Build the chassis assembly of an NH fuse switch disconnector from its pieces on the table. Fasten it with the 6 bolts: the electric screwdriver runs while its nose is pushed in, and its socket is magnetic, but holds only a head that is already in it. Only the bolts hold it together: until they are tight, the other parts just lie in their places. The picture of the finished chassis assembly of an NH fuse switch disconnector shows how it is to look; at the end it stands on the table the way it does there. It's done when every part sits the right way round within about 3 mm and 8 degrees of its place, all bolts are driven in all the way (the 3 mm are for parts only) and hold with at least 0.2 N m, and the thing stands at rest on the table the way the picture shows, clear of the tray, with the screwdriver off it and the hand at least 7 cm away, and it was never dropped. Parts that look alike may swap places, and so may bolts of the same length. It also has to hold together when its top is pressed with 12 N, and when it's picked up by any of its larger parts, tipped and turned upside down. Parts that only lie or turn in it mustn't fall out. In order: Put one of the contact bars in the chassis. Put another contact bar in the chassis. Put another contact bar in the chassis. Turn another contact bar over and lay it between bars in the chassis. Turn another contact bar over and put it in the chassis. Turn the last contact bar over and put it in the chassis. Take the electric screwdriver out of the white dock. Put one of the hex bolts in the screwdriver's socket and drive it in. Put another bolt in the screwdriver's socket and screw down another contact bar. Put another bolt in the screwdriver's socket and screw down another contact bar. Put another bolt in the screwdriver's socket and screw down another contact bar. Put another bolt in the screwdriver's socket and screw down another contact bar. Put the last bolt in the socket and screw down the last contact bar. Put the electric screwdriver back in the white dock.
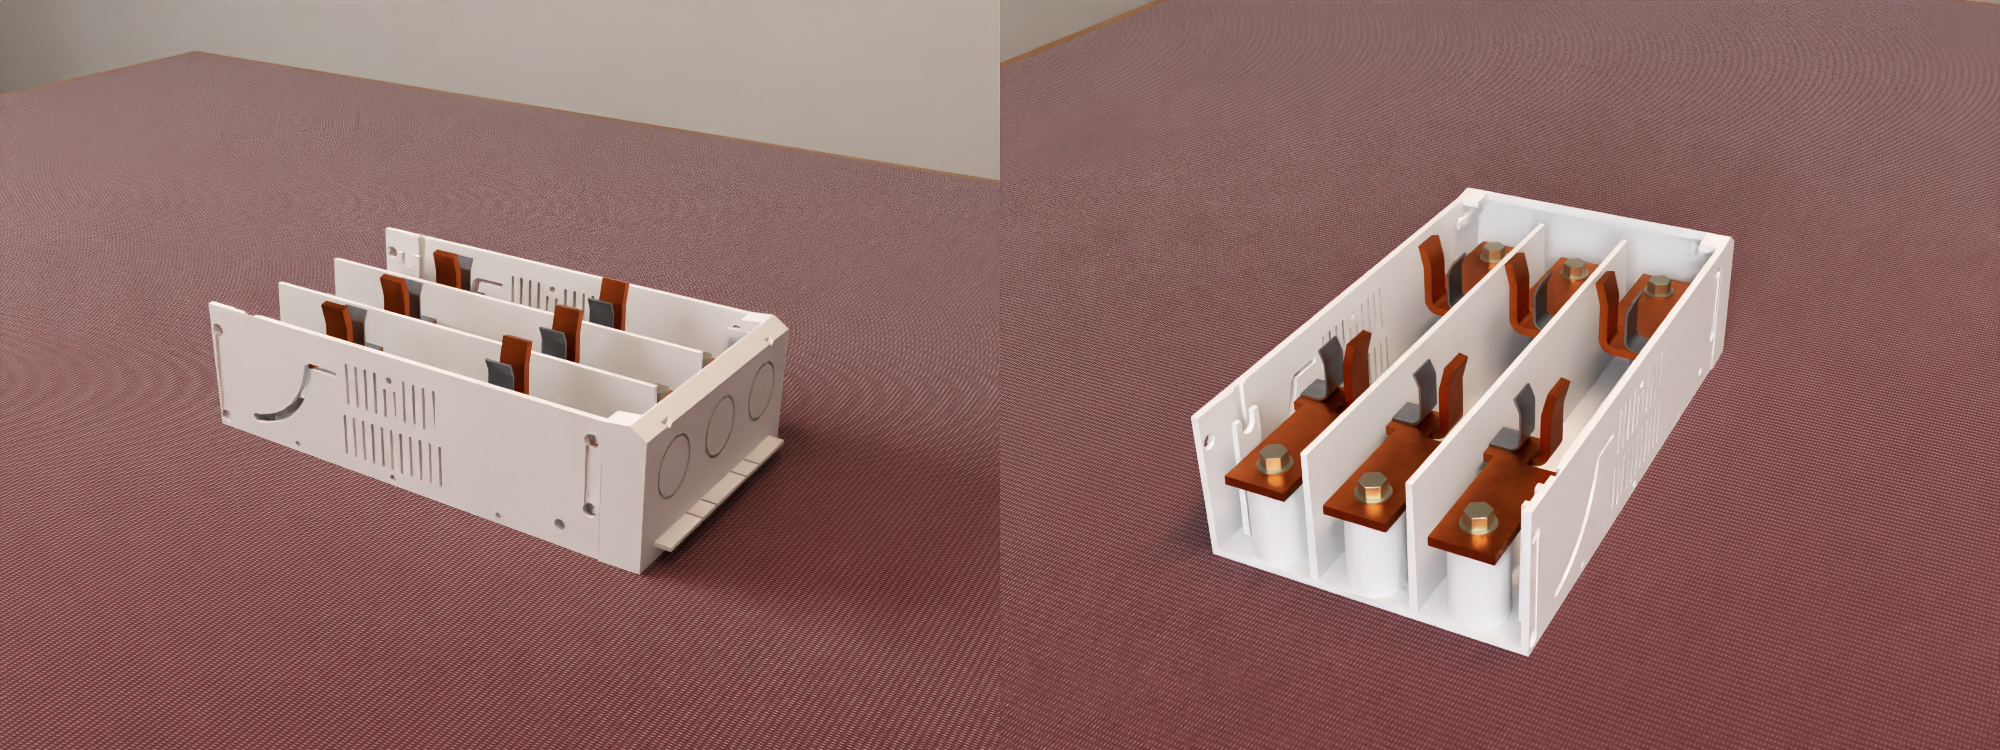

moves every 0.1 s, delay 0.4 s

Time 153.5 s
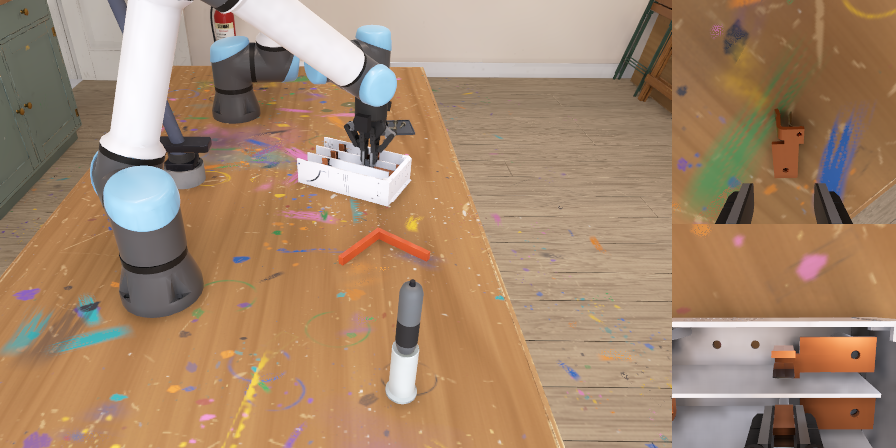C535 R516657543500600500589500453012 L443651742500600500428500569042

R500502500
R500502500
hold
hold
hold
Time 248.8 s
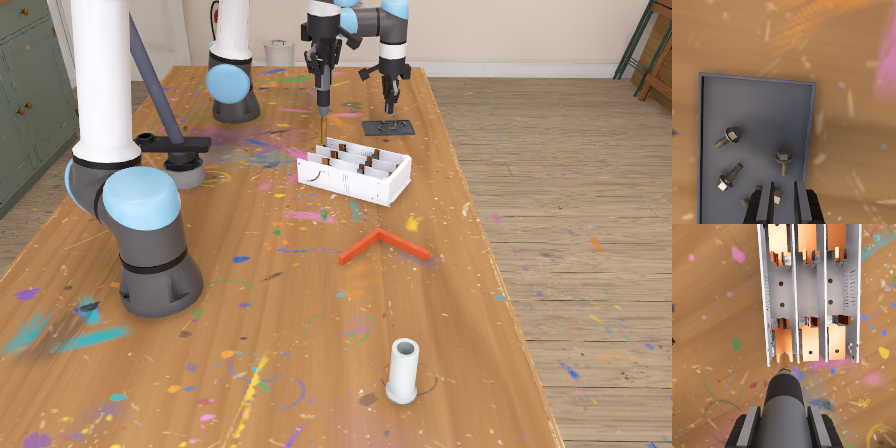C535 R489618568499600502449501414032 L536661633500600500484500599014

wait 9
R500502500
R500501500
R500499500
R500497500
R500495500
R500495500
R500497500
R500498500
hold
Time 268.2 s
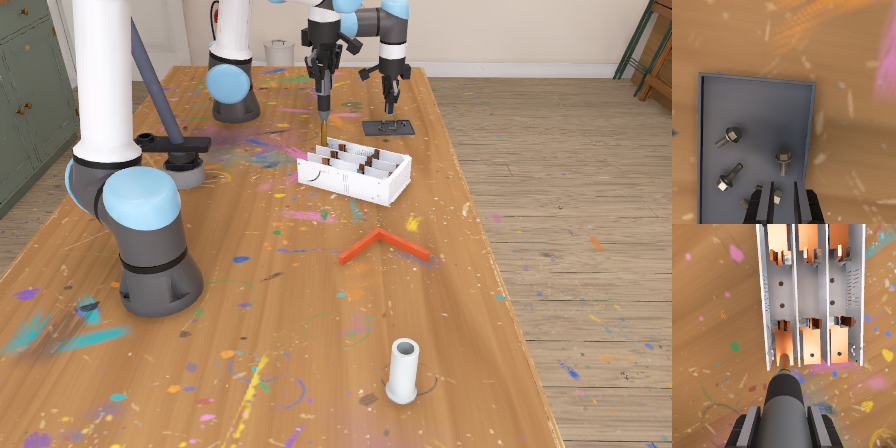C535 R489621568499600502449501414032 L536661633500600500484500599014

R500506500
hold
R499506500
R499507500
hold
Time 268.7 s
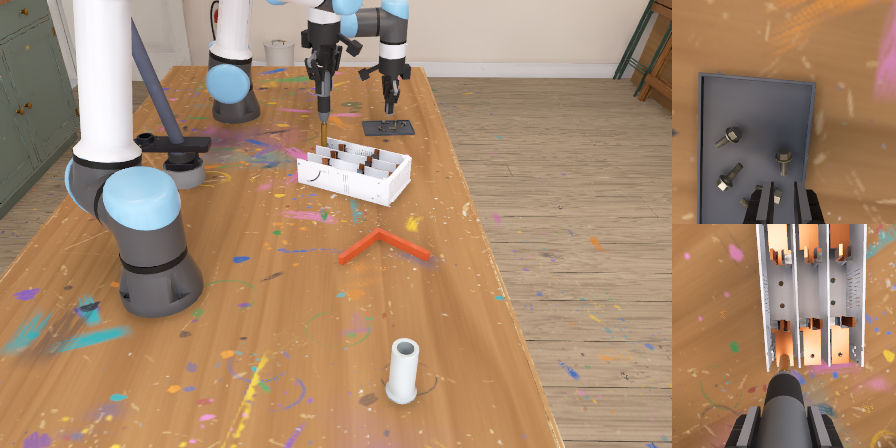C535 R489622568499600502449501414032 L536661633500600500484500599014

hold
hold
hold
hold
R499506500
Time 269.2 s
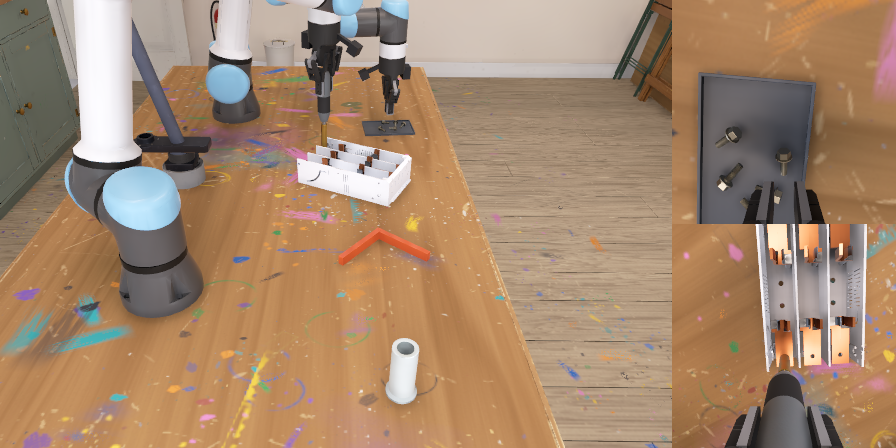C535 R489622569499600501449501414032 L536661633500600500484500599014

hold
R500506500
R500507499
hold
R499506500
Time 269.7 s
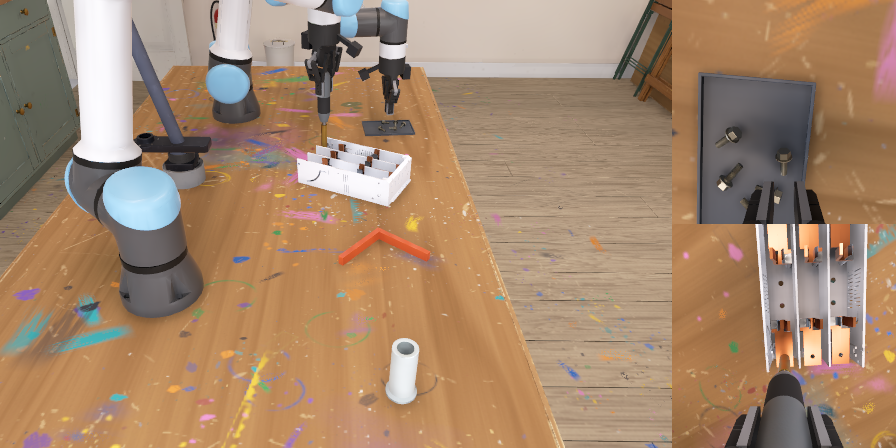C535 R489622569499600501449501414032 L536661633500600500484500599014

R499506500
hold
hold
R499506500
hold
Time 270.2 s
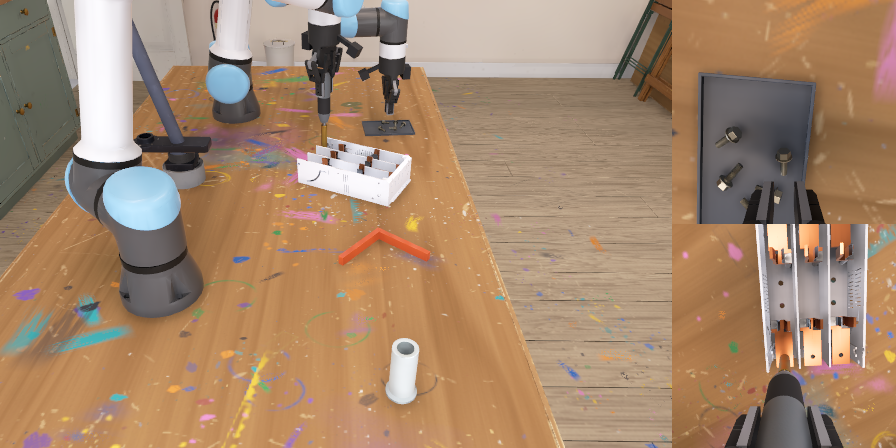C535 R489623569499600501449501414032 L536661633500600500484500599014

R500506500
R500506500
hold
R499507499
hold
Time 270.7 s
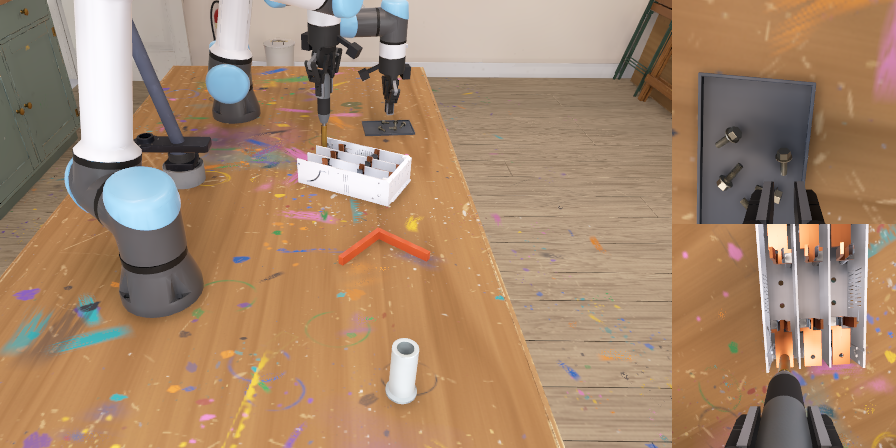C535 R489623569499600501449501414032 L536661633500600500484500599014

hold
hold
hold
hold
hold
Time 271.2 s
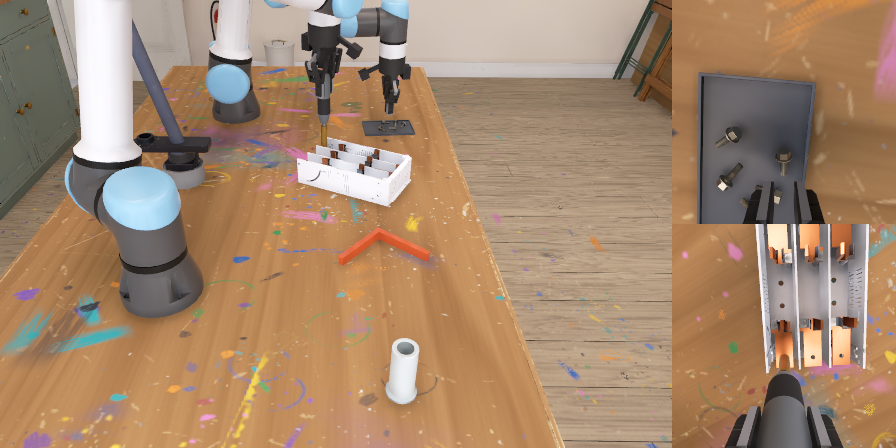C535 R489623568499600502449501414032 L536661633500600500484500599014

hold
hold
hold
hold
hold
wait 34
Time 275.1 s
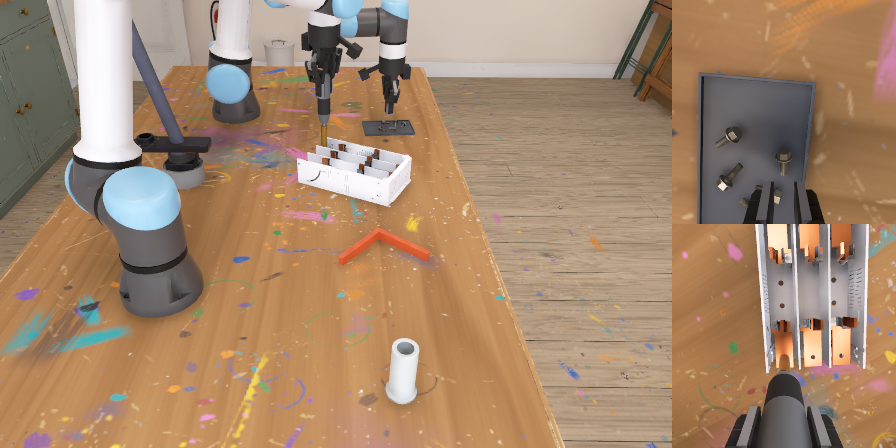C535 R489623568499600502449501414032 L536661633500600500484500599014

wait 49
R499506500 L500503500
R499505500 L500506500
R500503500 L500510500
R500501500 L500515500
R500497500 L499516500
R499493500 L500513500
R499487500 L500508500
R499478500 L500504500
R500476500 L500503500
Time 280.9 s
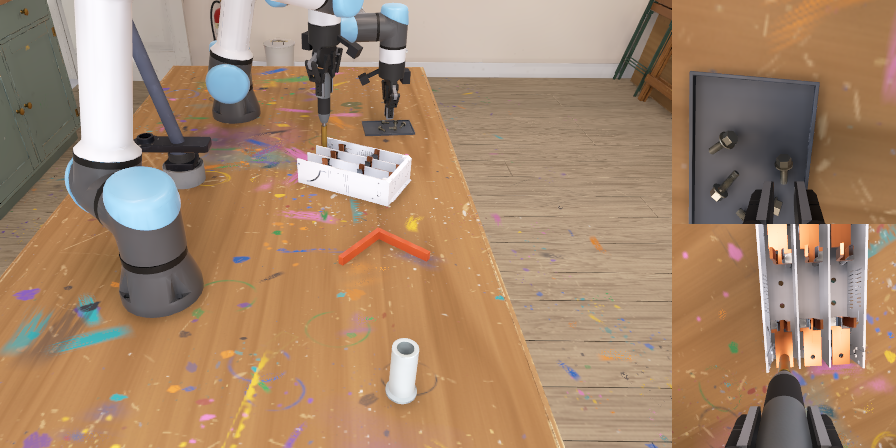C535 R489623569499600501449501414032 L536666633500600500484500599014

R501478500 L500503500500500500486
R501482500
R500488500
L499503499499500500500
R500498500
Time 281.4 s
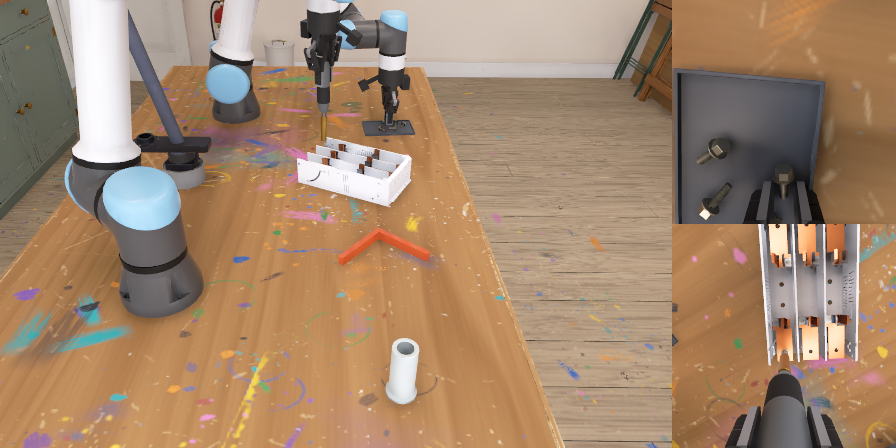C535 R488615568499600502449501414032 L536669633500600500484500599014

hold
hold
hold
hold
hold
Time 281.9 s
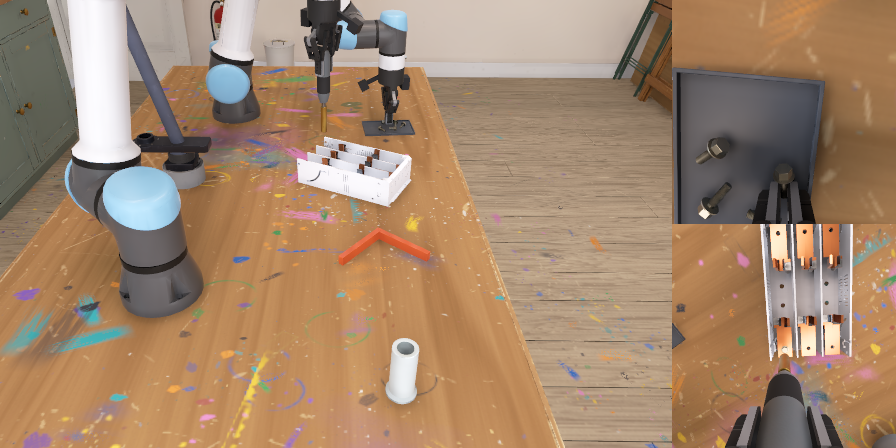C535 R489609568499600502449501414032 L536669633501600500483500599005

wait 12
R501498501 L500501500
R503497503 L500498500
R508493506 L499492499
R515487512 L499483498499499501500
R522482517 L498477496496497503500
R528480522 L496477492492494506500
R532478524 L494479487488490508500
R531479524 L491484482484487512500
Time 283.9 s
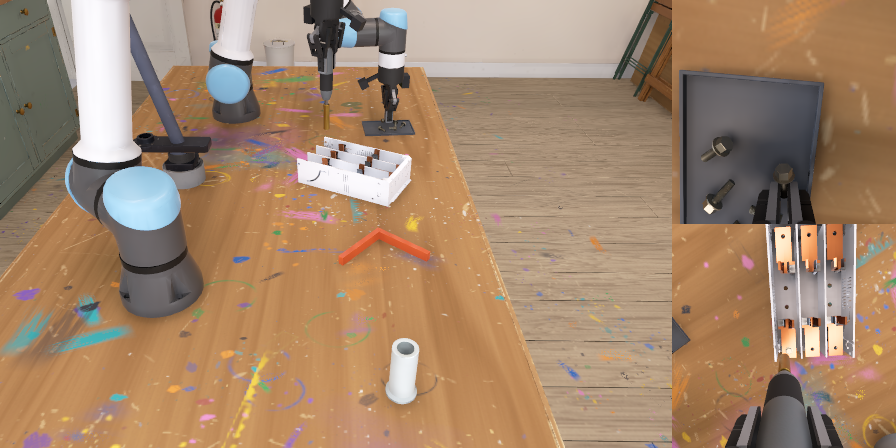C535 R491607571499600502449501414032 L535667633500600500483500599005

R527484521 L489489480482486516500
R521492516 L489491478480485518500
R513498510 L489491478481485519500
R507501505 L489490478481485521500
R503502502 L489491478482486522500
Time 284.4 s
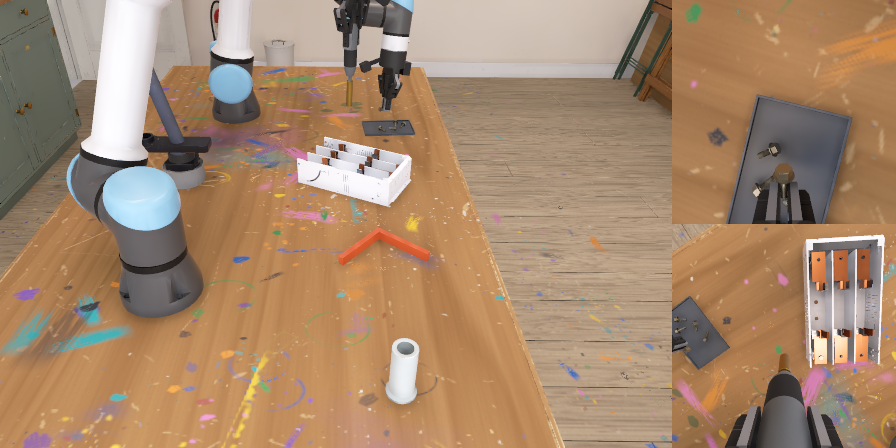C535 R507596583499600502449501414032 L532656626488597479466516593005

L488491478483487523500
L489491478484489523500
L489490478484490525500
L489491479484491525500
L490491479485492524500
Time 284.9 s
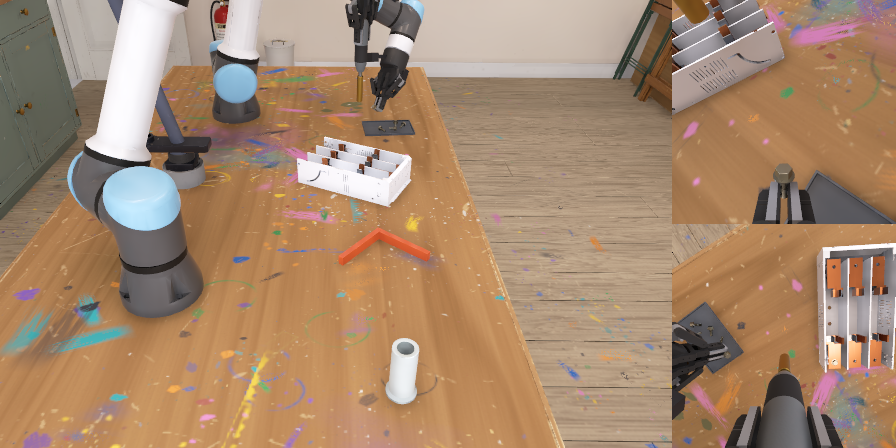C535 R512596587499600502449501414032 L526652614466575443435525572005

L489493477487494522500
L488497476491496517500
L487500476493498512500
L488503479496499506500
L490504482
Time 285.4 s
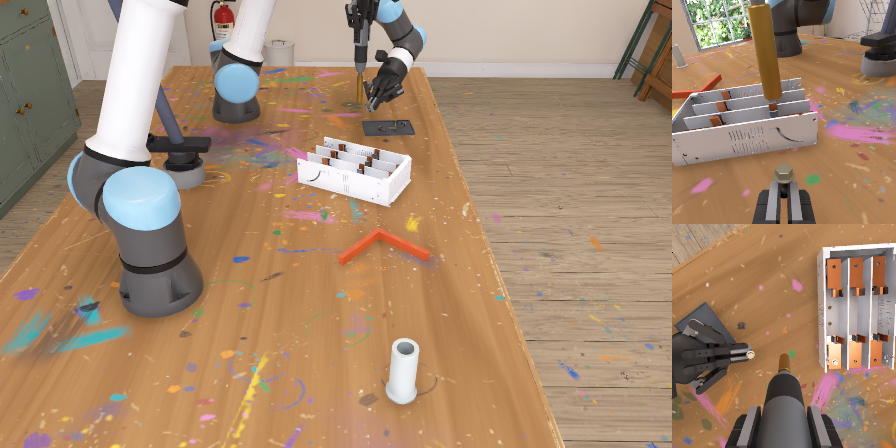C535 R512596587499600502449501414032 L520647602453539420416509554005

L493503488500499501500
L497502494
L498501498500500500500
hold
hold
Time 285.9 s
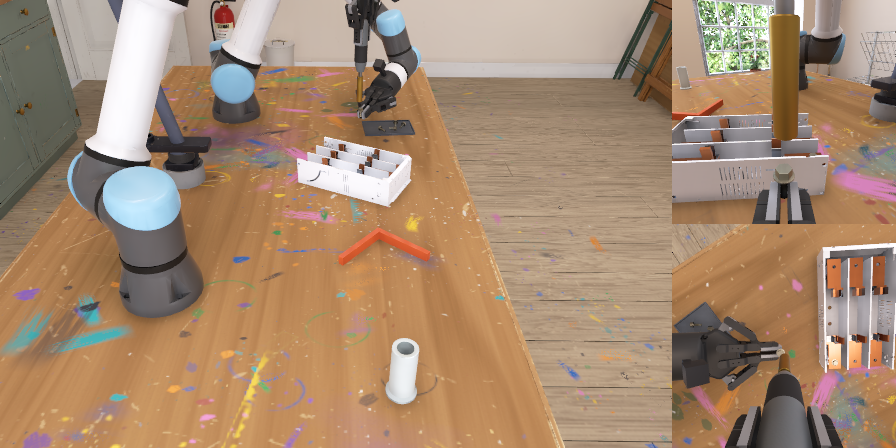C535 R512596587499600502449501414032 L514647591451524417414500551005

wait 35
R500501500
R500503500 L500500500501500500500
R500506499 L500500500502500499500
R499509499
R499509499
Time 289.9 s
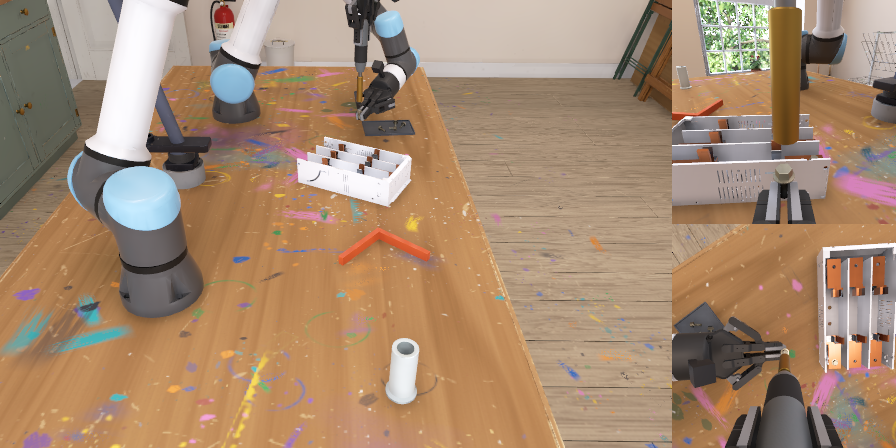C535 R512596587499600502449501414032 L513648590451524416414500551005

R500506500
R500503500 L501499501
hold
hold
hold
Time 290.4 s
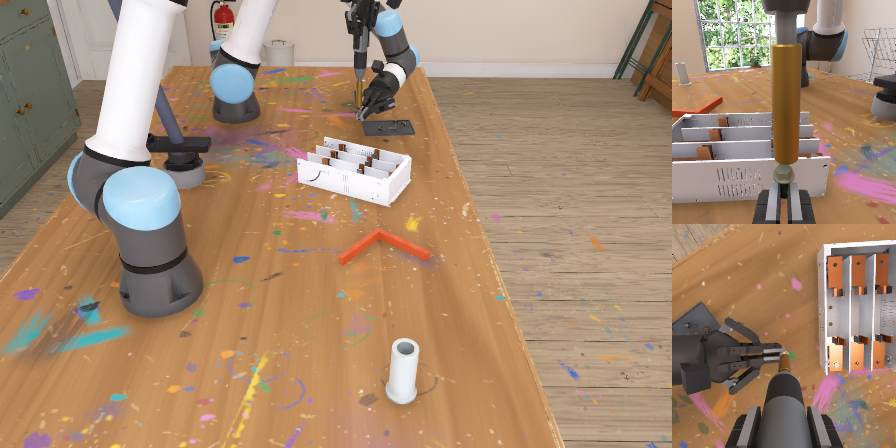C535 R511600586499600502449501414032 L513648590451526417414500551005

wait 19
R501500500
R502501500
R502502500
R500502501
R500502500
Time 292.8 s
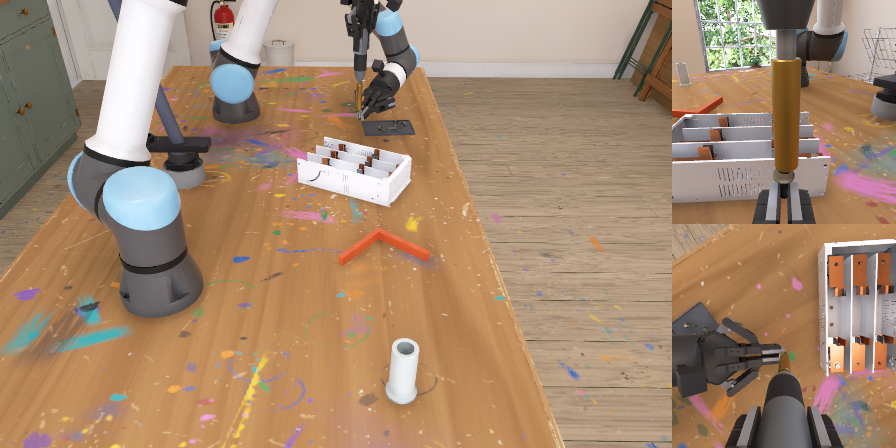C535 R511601586499600502449501414032 L513647590451526417414500551005

R500502500
L500499500500500500500
hold
hold
hold
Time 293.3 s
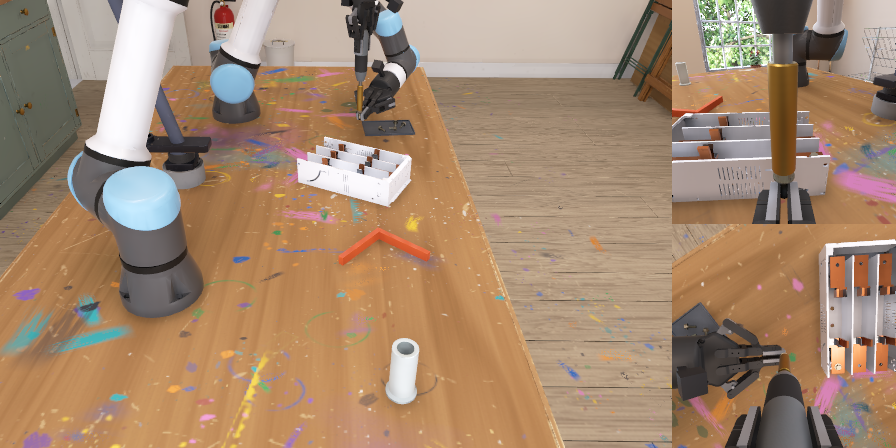C535 R512602586499600502449501414032 L513648590451527417414500551005

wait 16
R500502500
R500504500
R500505500
R500506500
R500506500
hold
hold
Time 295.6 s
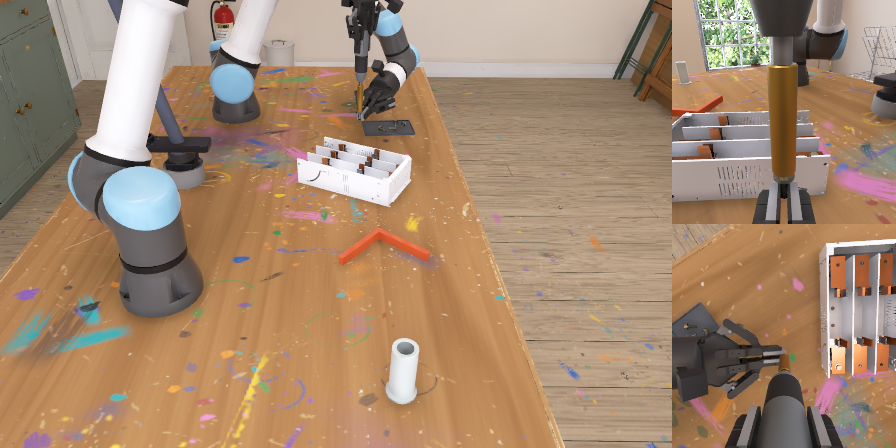C535 R512602587499600502449501414032 L513648590451527417414500551005

hold
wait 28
L500499500500500500514
R500500500
R500498500
R500495500
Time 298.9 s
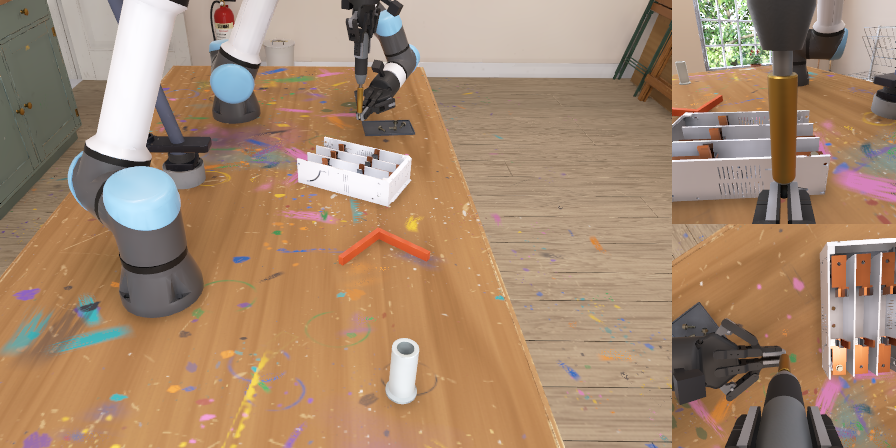C535 R512604587499600502449501414032 L513648590451527417414500551005

hold
R500497500 L501500502
R499495499 L503499505
R496493497 L506497511
R492491493 L509495517502499501500
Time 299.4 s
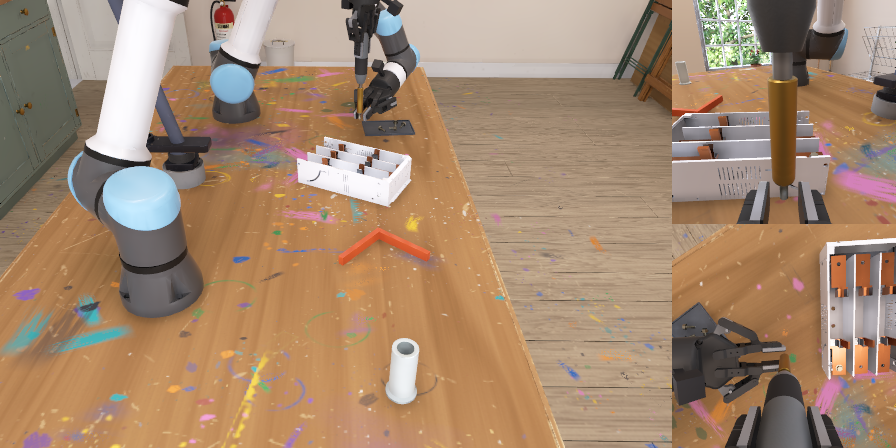C535 R512604587499600502449501414032 L513648590451527417414500551020

R485492486 L512496520507498503500
R479495479 L513497520512497504494
R473500473 L512500518518495505500
R469503469 L511503516524493506500
R466504467 L511504513528490507500
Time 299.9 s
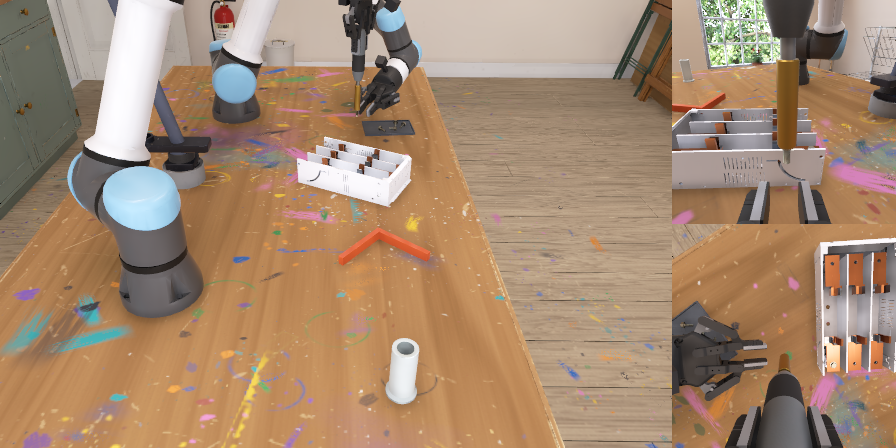C535 R509601584499600502449501414032 L516646596452529417413498550020

R467505468 L510504512529487507500
R471507472 L509505512529485506500
R476510477499500501500 L510505513529484504500
R484511485 L510505513528482503500
R491511492 L510504512527481502500
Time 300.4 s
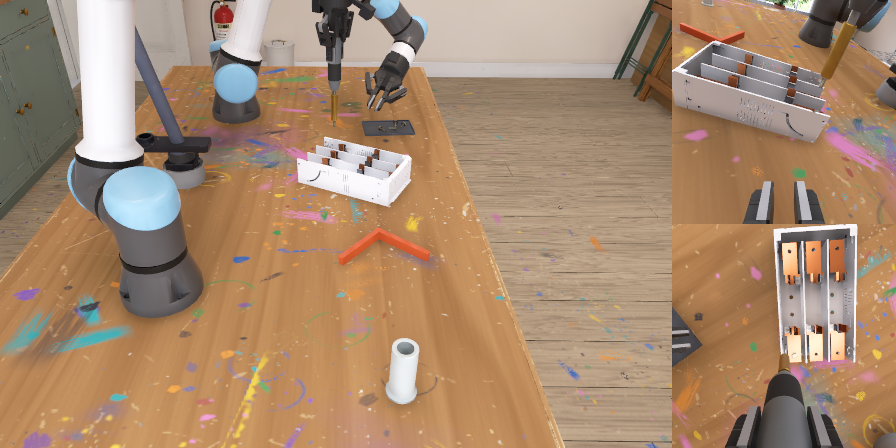C535 R495602570499600502449502414032 L522647604456551426410473534014

R496508496 L510504513526480500500
R499504499 L510504513525479499500
L510504513525478498500
R500500500 L510504513524478496500
L510504512522477494500
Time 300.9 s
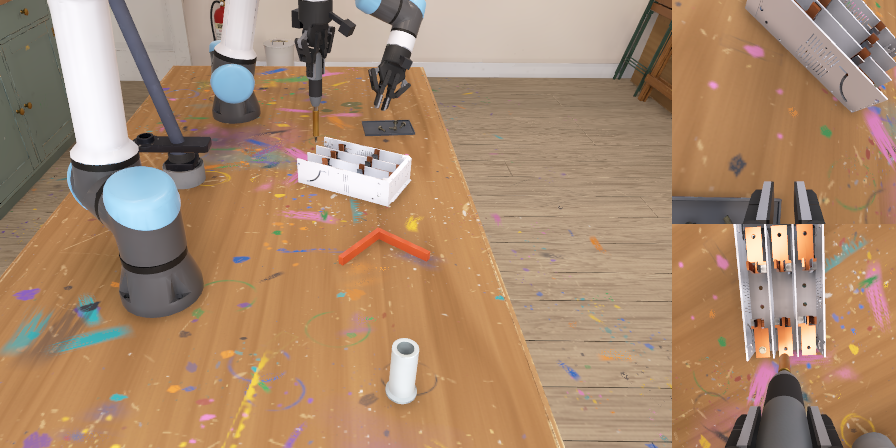C535 R484608559499600502449501414032 L528650612472583452411458481014

L509506512520477493500
L508509511517480493500
L506513508514485494500
L504517505509490495500
L502519502505495497500
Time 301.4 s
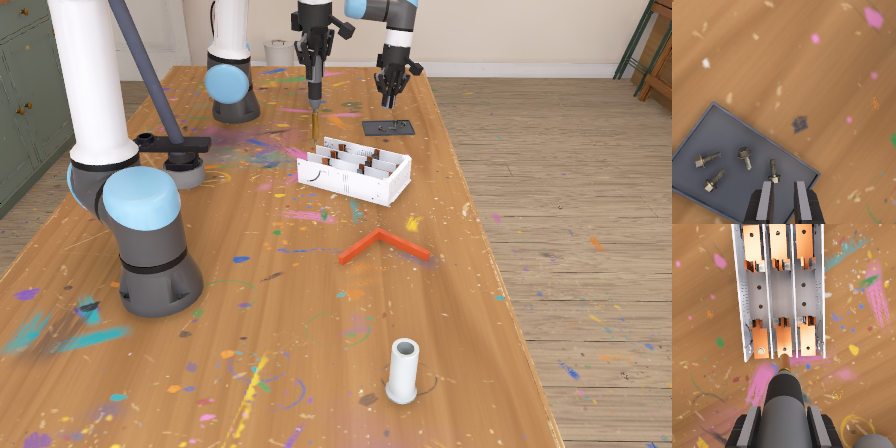C535 R484609559498600502449501414032 L534652620490598483429481432014

L500514501
L500509500501499499500
hold
hold
hold
